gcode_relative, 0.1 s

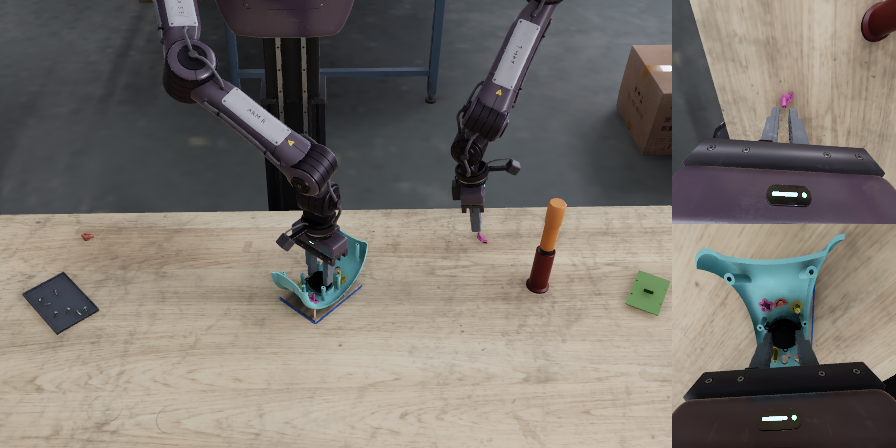R 449 69 54, 0 0 -100, -67 -74 0, 32. L 285 417 46, 5 18 -98, 98 -19 2, 13. Base. Camera 1567 87 1176, -75 1 -66, 1 100 0

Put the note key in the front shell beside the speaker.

T1 G91 G1 X-0.1 Y0.1 Z1.0 A0.0 B0.0 C0.0 S0.0
